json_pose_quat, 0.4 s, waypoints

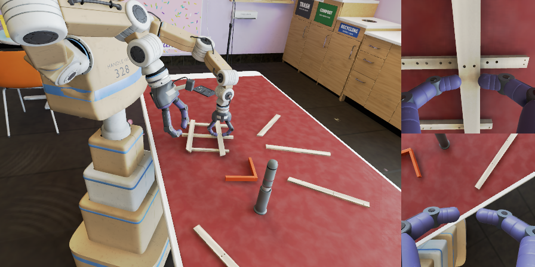R 400 -293 348, 42 0 -91, -6 -100 -3, 18, tips 0 -18 130, 0 17 131. L 442 208 16, 1 -1 -100, 96 27 1, 18, tips 0 20 130, 0 -16 131. Base. Camera 575 -885 758, -17 81 -56, 97 24 6
{"right": {"position": [0.400, -0.293, 0.348], "rotation": [0.007, -0.976, 0.032, -0.215], "gripper": 0.018, "thumb": [0.000, -0.018, 0.130], "index": [0.000, 0.017, 0.131]}, "left": {"position": [0.442, 0.208, 0.016], "rotation": [0.007, 0.602, 0.798, -0.002], "gripper": 0.018, "thumb": [0.000, 0.020, 0.130], "index": [0.000, -0.016, 0.131]}, "base": [0.000, 0.000, 0.000]}

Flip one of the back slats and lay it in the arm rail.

{"right": {"thumb": [0.000, -0.017, 0.130], "index": [0.000, 0.018, 0.131]}, "left": {"position": [0.442, 0.208, 0.013], "gripper": 0.004, "thumb": [0.000, 0.018, 0.129], "index": [0.000, -0.013, 0.130]}}
